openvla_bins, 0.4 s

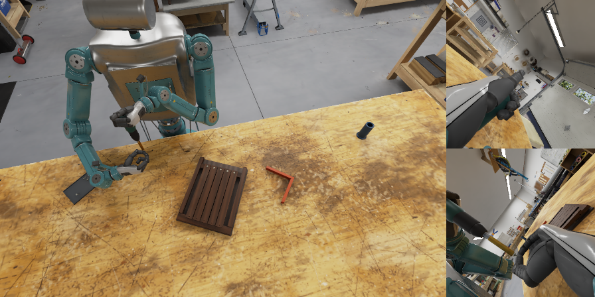R -330 10 971, 50 -83 27, 86 41 -31, 0, tips 18 39 106, 19 51 108, 7 45 63. L -399 -94 775, -95 22 -21, -30 -77 57, 0, tips 65 -95 80, 22 -33 67, 5 -29 64. Base. Camera 961, -3 -54 -84

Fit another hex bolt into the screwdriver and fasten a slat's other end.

128 127 126 128 128 128 1 128 128 128 128 128 128 128 128 128 128 128 128 128 128 128 0 128 128 128 128 128 128 128 128 128 128 128 128
